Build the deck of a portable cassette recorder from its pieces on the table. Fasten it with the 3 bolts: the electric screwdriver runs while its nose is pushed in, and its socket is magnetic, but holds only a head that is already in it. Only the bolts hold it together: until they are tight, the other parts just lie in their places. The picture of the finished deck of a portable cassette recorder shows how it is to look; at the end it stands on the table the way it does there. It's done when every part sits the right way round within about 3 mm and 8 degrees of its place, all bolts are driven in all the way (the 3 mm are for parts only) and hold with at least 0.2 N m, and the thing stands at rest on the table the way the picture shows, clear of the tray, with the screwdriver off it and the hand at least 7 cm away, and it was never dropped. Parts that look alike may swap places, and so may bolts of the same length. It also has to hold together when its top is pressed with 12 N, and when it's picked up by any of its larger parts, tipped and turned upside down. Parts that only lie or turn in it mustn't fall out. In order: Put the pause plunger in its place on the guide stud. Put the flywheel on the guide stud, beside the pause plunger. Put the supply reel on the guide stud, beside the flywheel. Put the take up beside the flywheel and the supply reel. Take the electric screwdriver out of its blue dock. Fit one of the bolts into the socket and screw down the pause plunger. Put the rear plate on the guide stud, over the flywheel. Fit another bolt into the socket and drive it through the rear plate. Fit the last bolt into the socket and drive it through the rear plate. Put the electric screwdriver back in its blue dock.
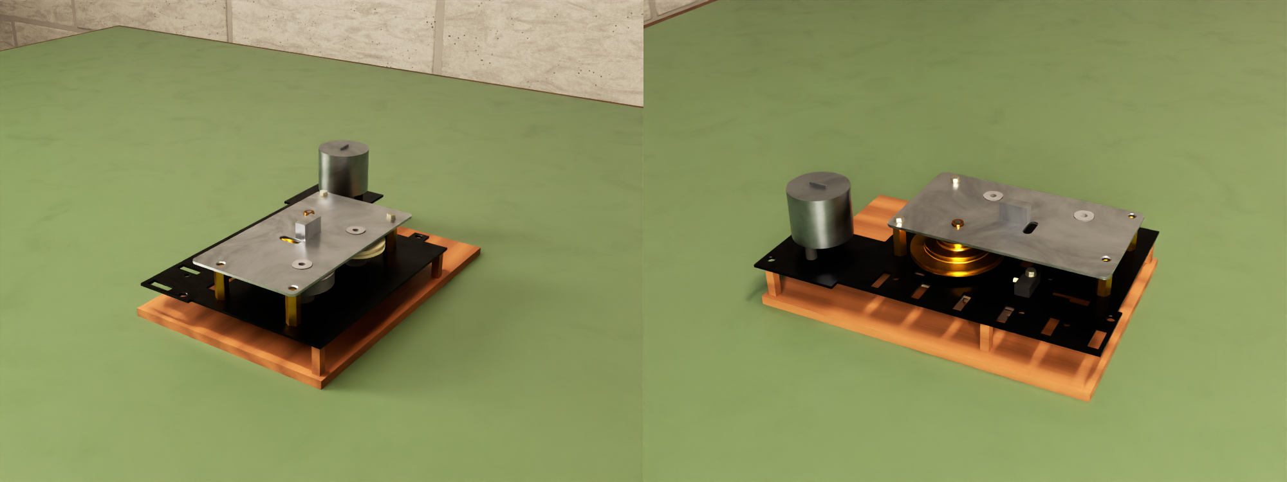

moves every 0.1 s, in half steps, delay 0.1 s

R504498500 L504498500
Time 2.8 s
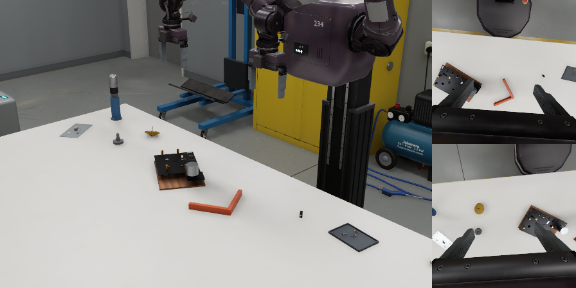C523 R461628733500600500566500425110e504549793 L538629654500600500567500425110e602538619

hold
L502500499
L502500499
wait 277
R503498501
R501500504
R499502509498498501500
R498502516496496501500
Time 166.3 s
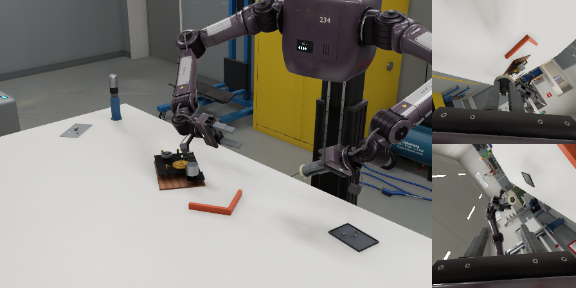C523 R515660638578500438531587539059e477614750 L559669604431546555429441460015e665599607

L424478563504508539500
L424480563504506539500e464542496
L424482563504504537500
L425482561504502537500
L433484554503500535500
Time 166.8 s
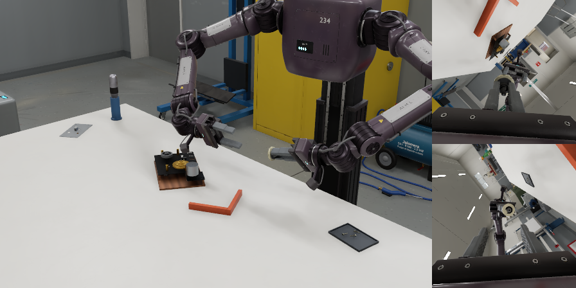C523 R515660638578500438531587539059e477614750 L538663621423517562452421462015e655611607

L444488543503500529500
L460490530501500519500
L477492519500498511500
L493496509500498506500
hold
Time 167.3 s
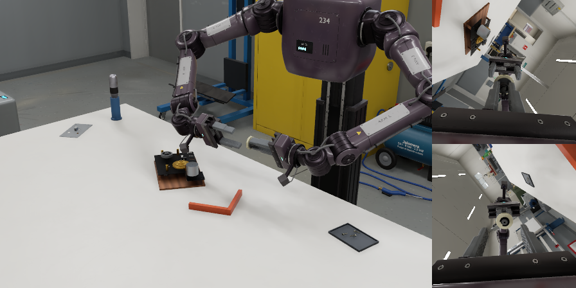C523 R515660638578500438531587539059e477614750 L526661630422501562468414461015e649619609

hold
hold
hold
L501498502
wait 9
R507498497
R514498492500498500500
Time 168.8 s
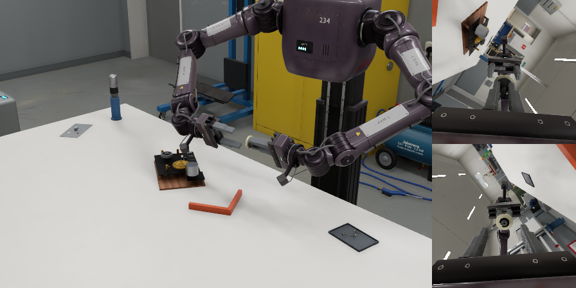C523 R516660638578500438531587539059e477614750 L526661630421500562469414460015e649619609

R524498484e499502475
R532500477501498502500
R536498476
R533498481
R523498487
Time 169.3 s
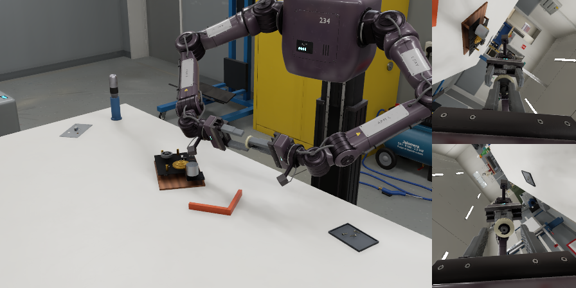C523 R524660632579501439530587540059e477615744 L526661630421500562469414460015e649619609

R514498492
R507498497
hold
R501498502500500500460
R501498502500500500460
R501498502500500500460
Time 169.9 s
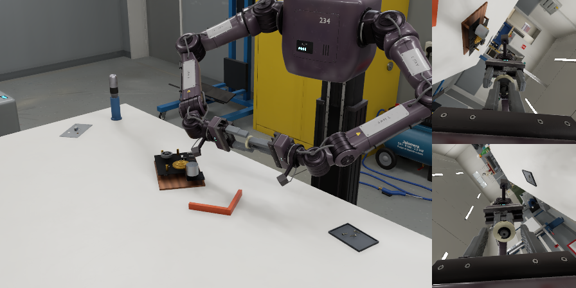C523 R525660631579501439530587540059e477615743 L526661630421500562469414460015e649619609

hold
R501500502500500500460
R501498502500500500490
R501498502500500500490
R503498501500500500490
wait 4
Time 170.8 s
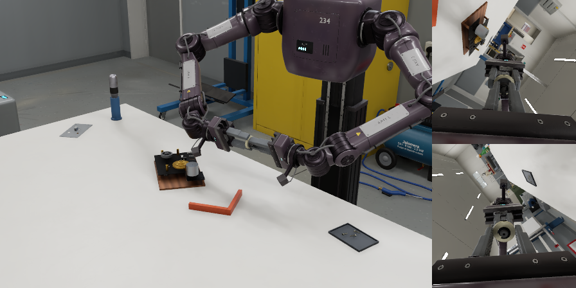C523 R525660631579501439530587540039e477615743 L526661630421500562469414460015e649619609

R501498502
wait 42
L501500502500500500516
hold
hold
hold
hold
L503498501
hold
R500500504 L506498498
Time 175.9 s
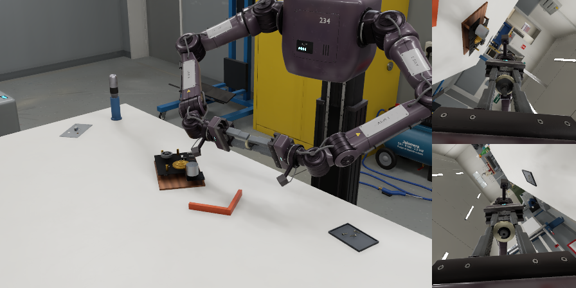C523 R525660631579501439530587540039e477615743 L526661630421500562469414460031e649619609

R495500508 L512498493
R486500514501500504500 L522498485
R476502520503500507500 L533500479
R462504530511498517500 L534500478
R448510537518498530500 L531498480
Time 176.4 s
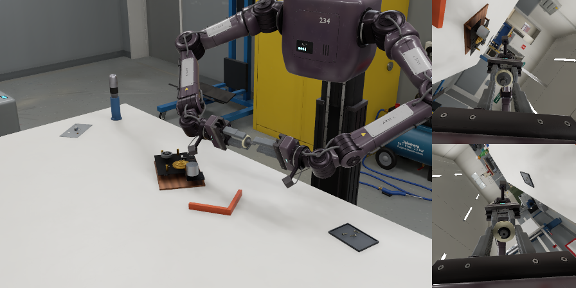C523 R521661634579506439526587542039e475611747 L531661626421500562469414460031e653617609

R433516543525498542500 L521496488
R422522549533498554500
R415522552538498560500 L503498501
R411522553541496563500
R410522556541494563500e495428476
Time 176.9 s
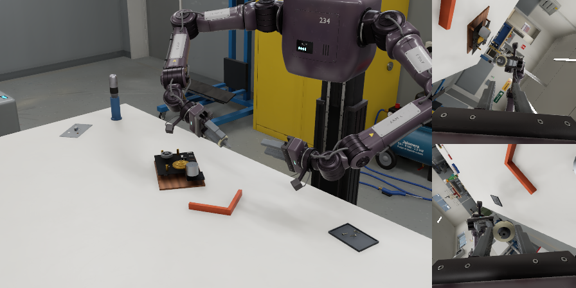C523 R500666647565556449488574566039e471590751 L535661624421500562469414460031e655616609

R410520556541494563500
R406520557543494563500
R406520557543494561500
R409522554539494556500
R415528552533494547500
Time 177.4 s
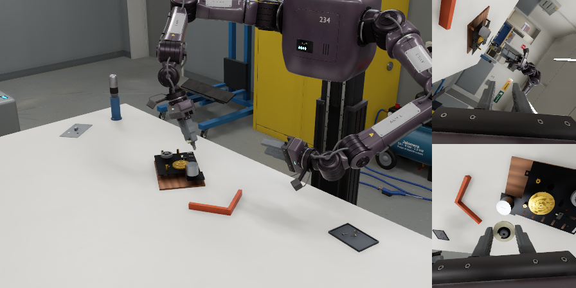C523 R472673664517597486452521585039e472577742 L535661624421500562469414460031e655616609

R429534544526496533500
R445538536517498521500
R464536524509498512500
R480526514
R492514507
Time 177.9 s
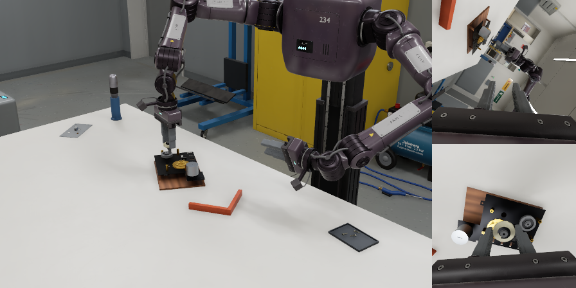C523 R459682672500600500448500585039e472578737 L535661624421500562469414460031e655616609

hold
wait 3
R501498502
hold
hold
hold
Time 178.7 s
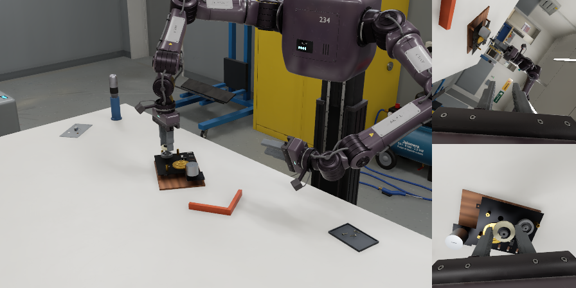C523 R458683672500600500448500586039e472578737 L535661624421500562469414460031e655616609

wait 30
R504504499
R505514496
R506524493498498501500
R506532493
R503532497
R502528499
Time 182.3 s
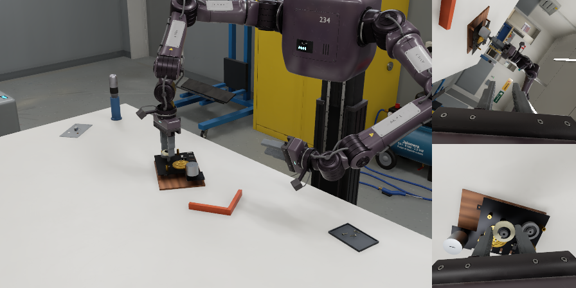C523 R459690671500600499447500585039e472582734 L535661624421500562469414460031e655616609

R502520499
R500514500
R501508502
R503506501
hold
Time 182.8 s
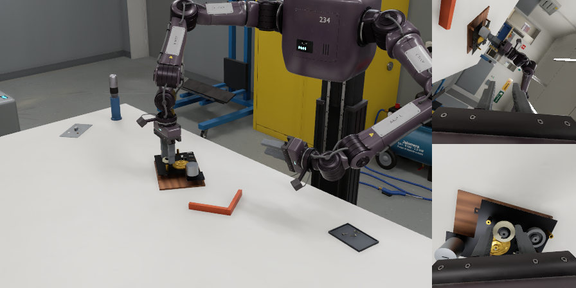C523 R459695670500600499447500585039e472584732 L535661624421500562469414460031e655616609

hold
R501498502
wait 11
R503498501502500499500
R503502501505500492500
R501504502510500486500e507520467
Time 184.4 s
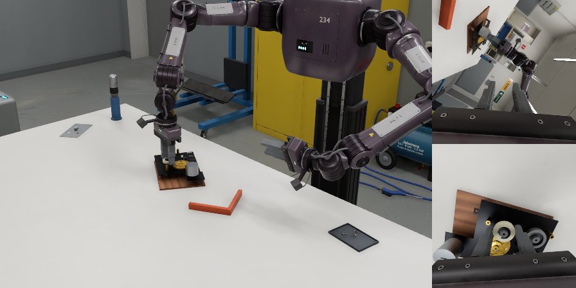C523 R459695670501600500447500585039e472584731 L535661624421500562469414460031e655616609

R501504502511500483500 Le494500496
R503504501511500483500e511526457
R503502501506500489500 Le491496499
R501506504
hold
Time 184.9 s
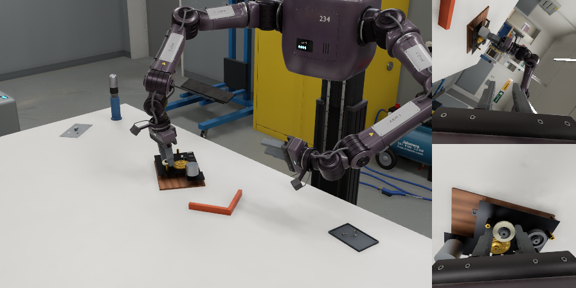C523 R459697670514599508448500585039e474589724 L535661624421500562469414460031e655615609

R501500502
hold
R499500503
R499502503497500503500
R501500502496500506500
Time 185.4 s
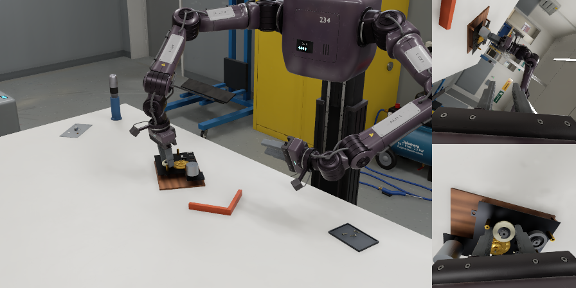C523 R458697670513599507447501585039e474589725 L535661624421500562469414460031e655615609

R501500502495500510500
R501502504494500511500
R503502503492500512500
R503502503494500511500
R503502503495500508500
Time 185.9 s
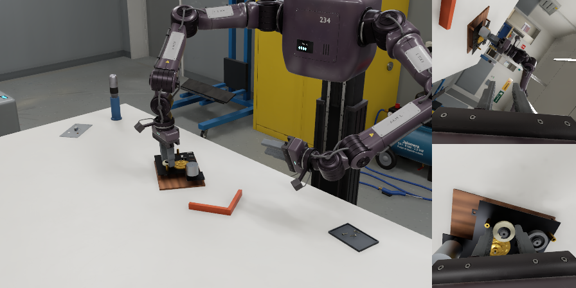C523 R459697670503600502447500585039e472588731 L535661624421500562469414460031e655615609

R503502503494500507500
hold
hold
hold
hold
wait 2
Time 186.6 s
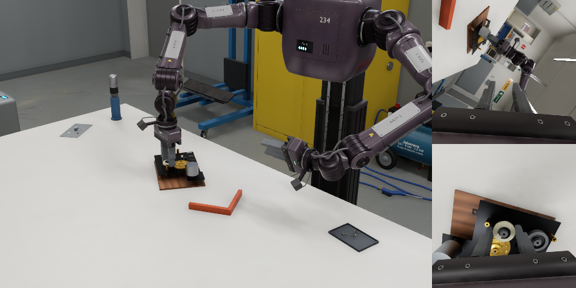C523 R459697670500600499447501585039e472588734 L535661624421500562469414460031e655615609

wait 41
R503502503500500500514
R503502503500500500508
hold
hold
R500498500
hold
hold
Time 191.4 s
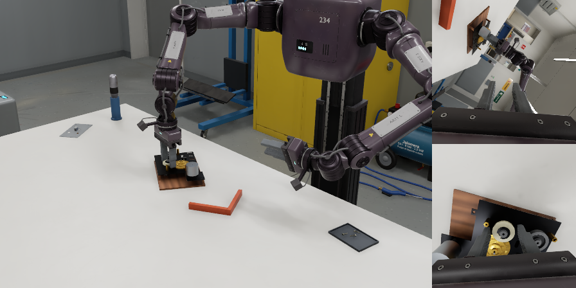C523 R459697671500600499447501585047e472588734 L535661624421500562469414460031e655615609

R503494501
R503490501
R503476503e500484496
R501458504500500500523 Le495504498
R501442502e498474507
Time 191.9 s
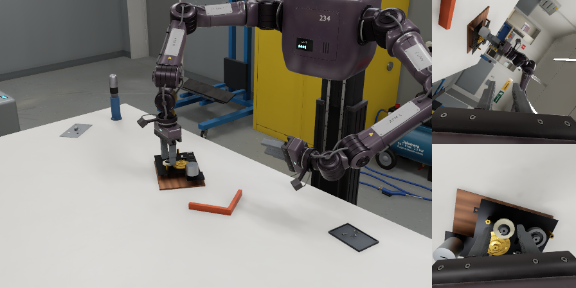C523 R459692670500600499447501585047e472585735 L535660624421500562469414460031e654614609

R501428502500502500500 Le499510498
R501412491500510500500e501462504
R505412492502520499500
R508402476502532499500
R512406470502544499500e512454470
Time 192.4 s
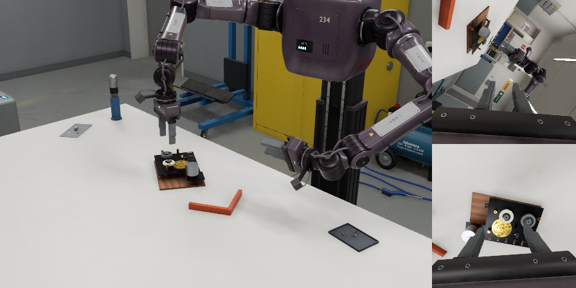C523 R460669668500600499461501592070e472576738 L535661624421500562469414460031e655615609

R510412464502548499500e515444462
R509424467502546499500e519448461
R507444474500536500500e517458466
R504462483500524500500
R501478491500514500500
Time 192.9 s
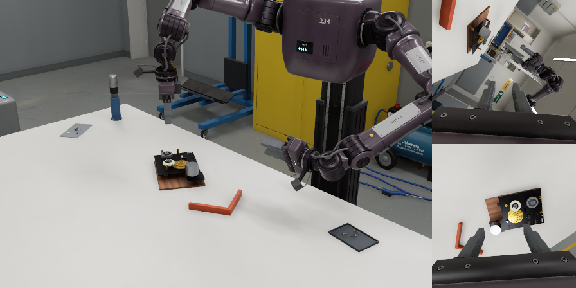C523 R461651659500600500497500600070e476564731 L535661623421500562469414460031e655616609

hold
hold
R503500501
hold
R503498501
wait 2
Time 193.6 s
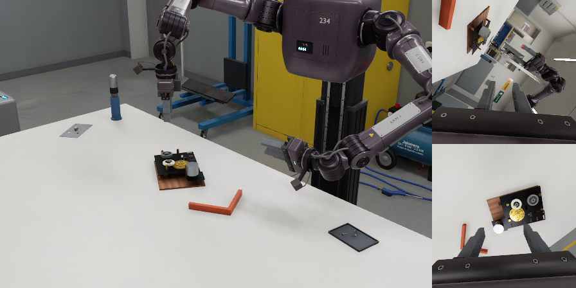C523 R461650659500600500499500600070e476564730 L535661624421500562469414460031e655616609

B500493493
B499480482
B497466470
L490496512497502499500 B496455460
B495448453
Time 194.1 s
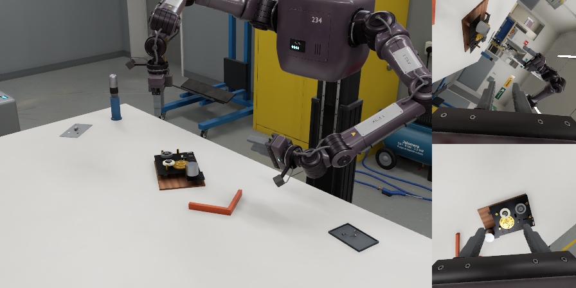C523 R447650679499600500508500600070e467564750 L517661638427500569465414463031e635615614

B495446451
B495448454
B496454459
B496463467
B498476478
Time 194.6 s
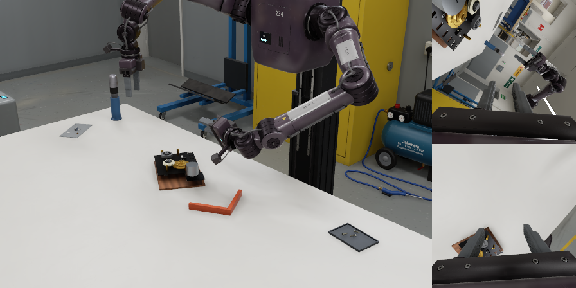C523 R422650726500600500524500597070e455564791 L485660674440501580460414470031e598615629

B499489490
B501492492
B504483483
B507469470
B509456459
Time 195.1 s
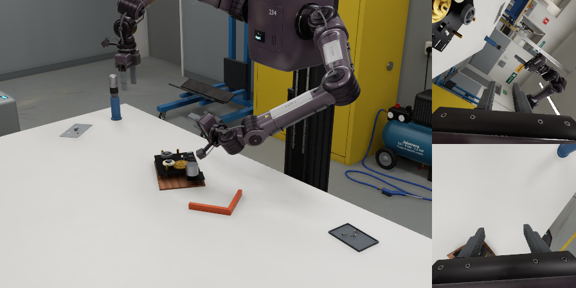C523 R416649741499600501530499595070e451564806 L475661684445499584458414472031e582615635

B509448452
B509445450
B509447452
B508454458
B506465466
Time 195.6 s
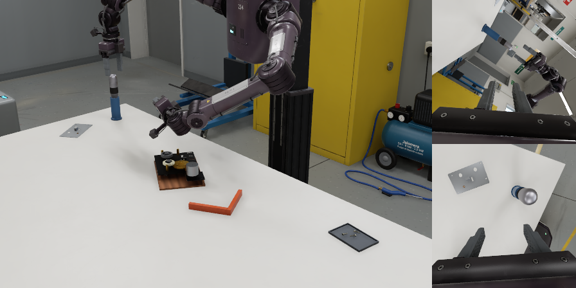C523 R394650794500600500547500588070e442564849 L442660728461501592453414481031e541615656

B504478478
B502491491
hold
hold
hold
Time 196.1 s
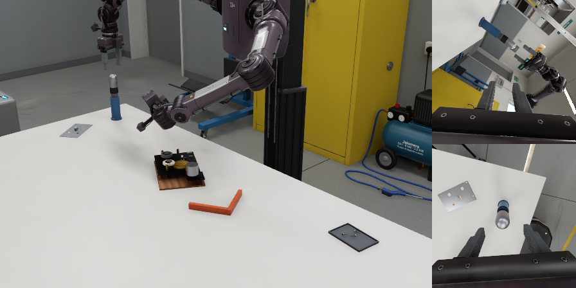C523 R392650803500600500551500586070e441564857 L437661735465500594453414482031e532615661

hold
hold
hold
hold
hold
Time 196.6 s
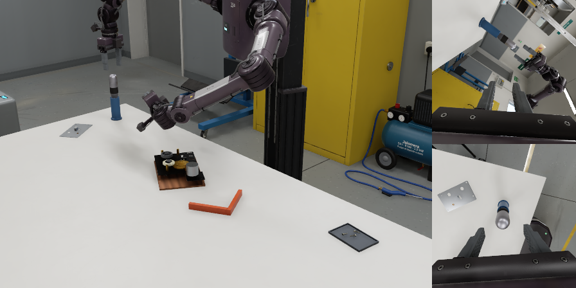C523 R392650804500600500551500586070e441564858 L437661736465500594453414483031e532615661

hold
hold
hold
hold
hold
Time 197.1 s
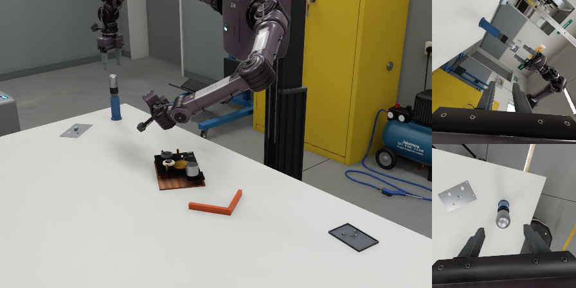C523 R392650804500600500551500586070e441564857 L437661736465500594453414483031e532615661

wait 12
R503502501500500500486
R503510501
R502522499
R502538499
R500552500
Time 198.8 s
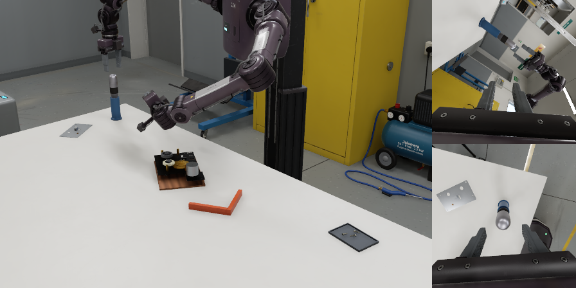C523 R392654803500600500551500586056e440566857 L437661736465500594453414483031e532615661

R499562498
R499566498
R502562499
R503550501
R503534501
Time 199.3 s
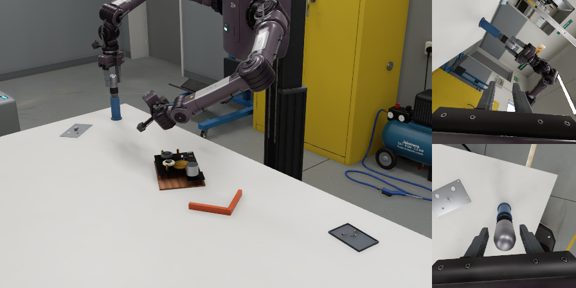C523 R391671803500600500551500586056e438574855 L437661736465500594453414483031e532615661

R503522501
hold
hold
R503498501500500500460
R503498501500500500460
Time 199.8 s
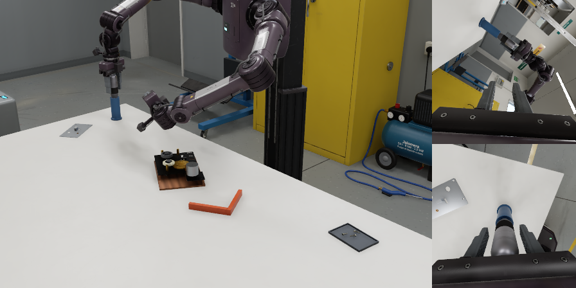C523 R391675803500600500551500586056e437576854 L437661736465500594453414483031e532615661

R503498501500500500460
hold
hold
R503500501500500500460
R502500499500500500465
hold
